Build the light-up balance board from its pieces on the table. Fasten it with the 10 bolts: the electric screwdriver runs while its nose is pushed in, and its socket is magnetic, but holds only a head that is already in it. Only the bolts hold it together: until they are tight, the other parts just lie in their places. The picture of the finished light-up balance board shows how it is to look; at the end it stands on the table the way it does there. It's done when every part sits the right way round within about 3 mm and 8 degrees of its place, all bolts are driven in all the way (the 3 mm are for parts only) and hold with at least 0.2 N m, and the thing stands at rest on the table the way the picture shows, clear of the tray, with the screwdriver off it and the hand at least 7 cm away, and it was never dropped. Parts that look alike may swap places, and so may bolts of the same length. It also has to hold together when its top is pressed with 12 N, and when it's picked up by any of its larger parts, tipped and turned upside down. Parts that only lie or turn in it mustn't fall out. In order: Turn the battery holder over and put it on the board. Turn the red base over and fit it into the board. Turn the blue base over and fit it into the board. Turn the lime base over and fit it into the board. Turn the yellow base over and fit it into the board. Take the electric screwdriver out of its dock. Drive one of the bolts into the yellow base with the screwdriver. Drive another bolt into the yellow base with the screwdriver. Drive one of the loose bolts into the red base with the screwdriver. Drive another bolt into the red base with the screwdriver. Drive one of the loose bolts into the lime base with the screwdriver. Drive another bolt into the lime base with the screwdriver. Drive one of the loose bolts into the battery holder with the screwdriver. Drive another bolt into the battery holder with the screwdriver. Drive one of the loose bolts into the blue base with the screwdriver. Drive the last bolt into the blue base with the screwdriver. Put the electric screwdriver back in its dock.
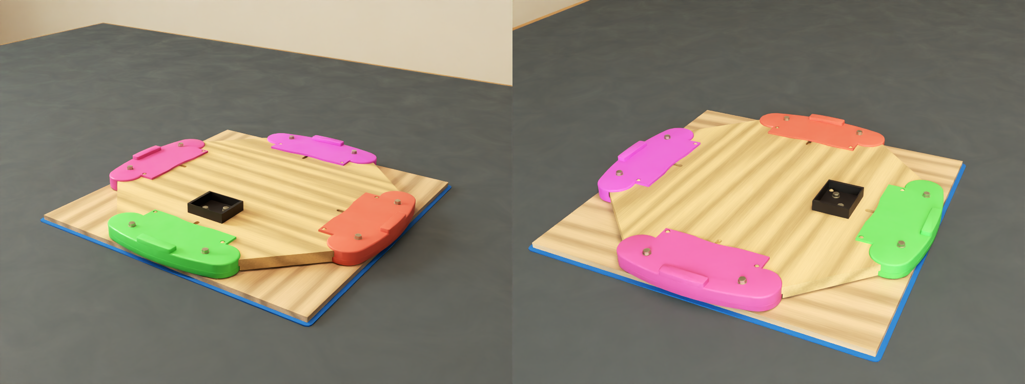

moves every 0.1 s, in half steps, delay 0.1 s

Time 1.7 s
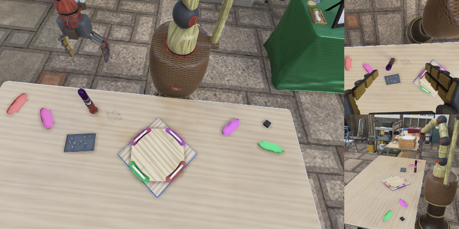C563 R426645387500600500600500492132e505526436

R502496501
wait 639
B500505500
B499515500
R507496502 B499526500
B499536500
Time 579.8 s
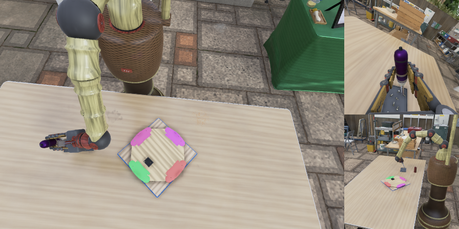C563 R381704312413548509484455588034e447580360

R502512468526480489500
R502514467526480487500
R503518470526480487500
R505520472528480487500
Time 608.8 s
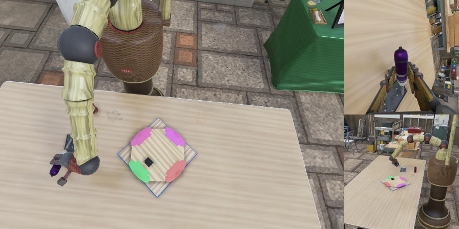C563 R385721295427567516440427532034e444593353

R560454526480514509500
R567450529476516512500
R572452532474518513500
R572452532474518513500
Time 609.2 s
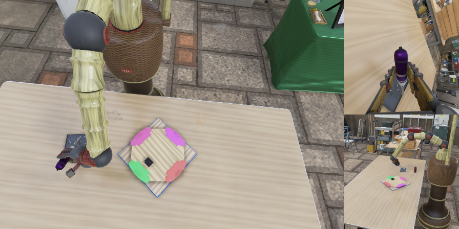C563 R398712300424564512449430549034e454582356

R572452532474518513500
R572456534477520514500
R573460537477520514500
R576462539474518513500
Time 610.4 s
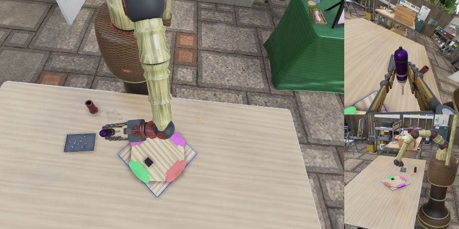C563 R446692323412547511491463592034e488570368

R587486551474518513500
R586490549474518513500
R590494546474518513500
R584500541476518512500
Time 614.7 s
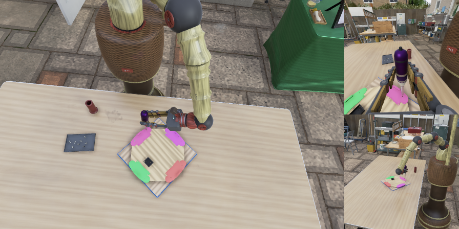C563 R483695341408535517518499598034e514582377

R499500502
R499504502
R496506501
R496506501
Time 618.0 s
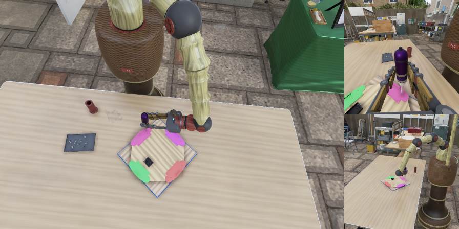C563 R483700341408535517518500598034e514587376

hold
hold
hold
R497502503
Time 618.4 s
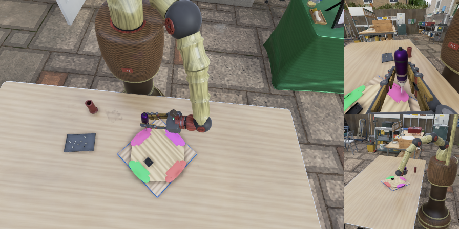C563 R483700341408535517518499598034e514587376

hold
R496502501
hold
hold
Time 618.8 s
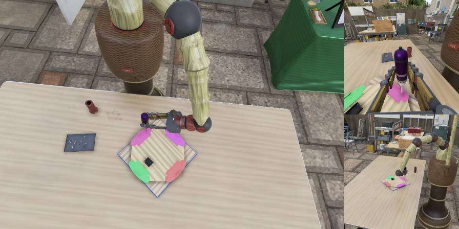C563 R483700341408535517518499598034e514587376

R497502503
hold
hold
R497502503
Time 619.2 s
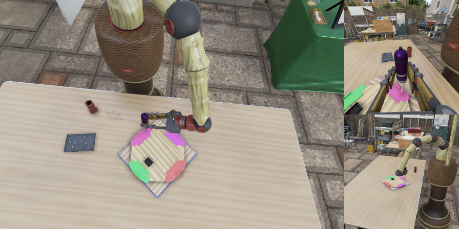C563 R483700341408535517518499598034e514587376

hold
R497504503
hold
hold
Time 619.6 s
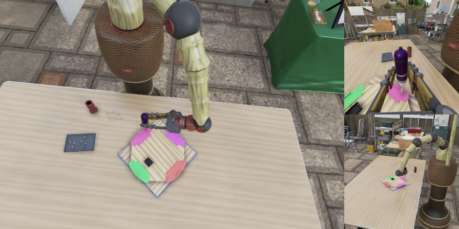C563 R483700341408535517518499598034e514587376

hold
hold
R497502503
hold
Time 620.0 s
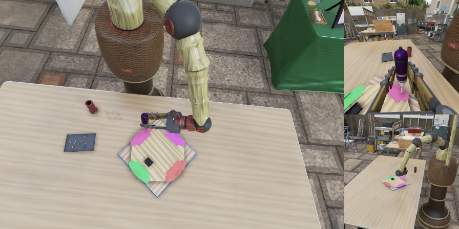C563 R483700341408535517518499598034e514587376

hold
R499502502
hold
hold
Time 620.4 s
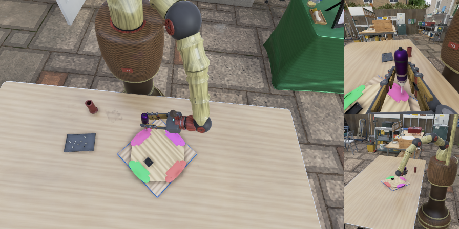C563 R483700341408535517518499598034e514588376

R497502503
hold
R497502503
hold
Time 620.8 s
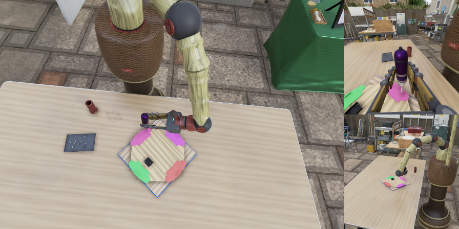C563 R483701341408535517518499598034e514588376

R497504503
hold
hold
hold
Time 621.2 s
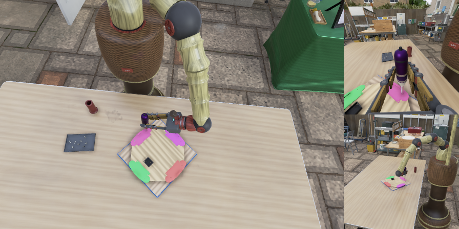C563 R483701341408535517517499598034e515588376

hold
hold
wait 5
R497500503
R497496503
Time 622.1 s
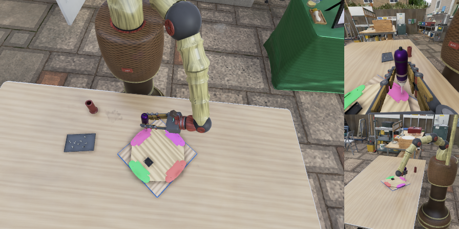C563 R483701341408535517518499598034e514588376

R497492503
R497488503
R497484503
R497476503
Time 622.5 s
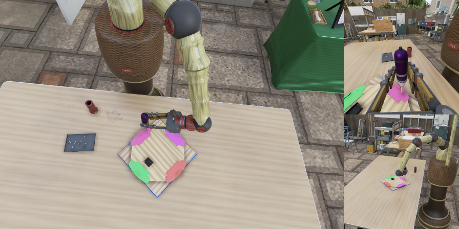C563 R483700341408536517518499598034e514586376

R499472502
R499474502
R500478502
R499480502
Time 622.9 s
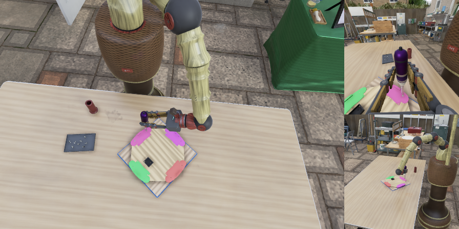C563 R483696341408536517518500598034e514583377

R499486502
hold
hold
hold
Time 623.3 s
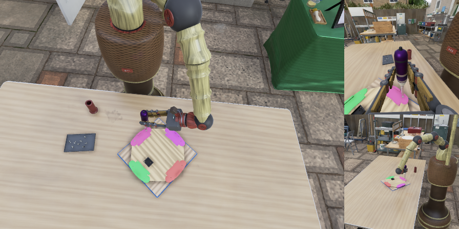C563 R483693341408536517518499598034e514581377

hold
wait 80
R494494501
R485494499
R468494496500502498500
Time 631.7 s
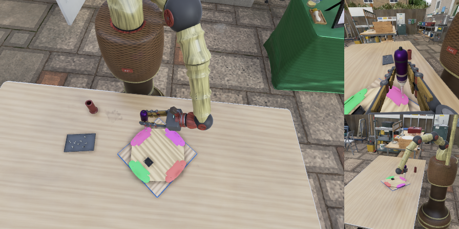C563 R482693341408535517518499598034e513581377

R446492491500504500500
R427492487500504500500
R412494487500504500500
R404494489498504500500
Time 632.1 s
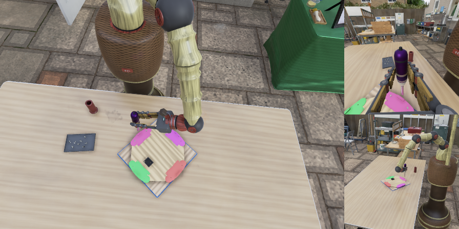C563 R470693338409536520521499598034e507579374

R400494488498504500500
R400496486500504500500
R399496484500504500500
R399496484500504500500
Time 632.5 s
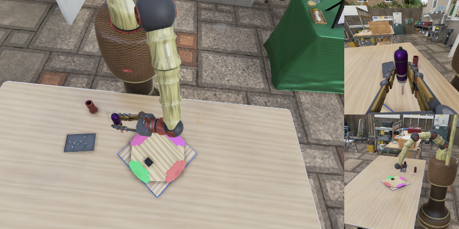C563 R449693335410536523525499597034e494577369

R400494486
R400492486499504502500
R401494481499504502500
R400496478500504500500
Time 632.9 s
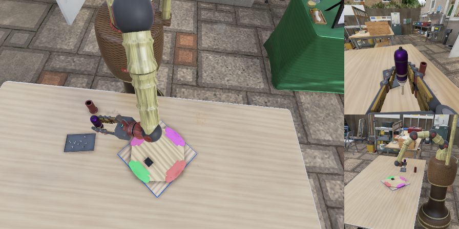C563 R428693332410536526528500596034e480576364

R400498480500504500500
R403500481
R403502481498502500500
R405504482498504500500
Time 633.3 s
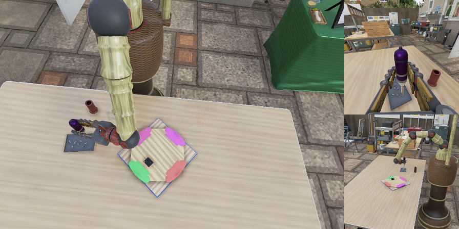C563 R404694326411536529531500595034e462579360

R412508487500504500500
R430514491500502500500
R451516494
R472514497
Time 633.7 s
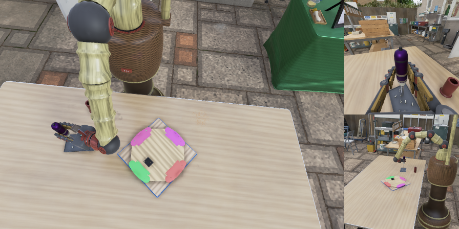C563 R390697324412536532534499594034e453582359

R489510499
R498504500
R500500500
hold
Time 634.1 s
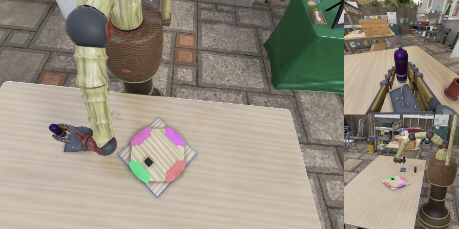C563 R387700324412536531533500594034e451585358

R500496502
hold
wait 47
R500498502
R504500499
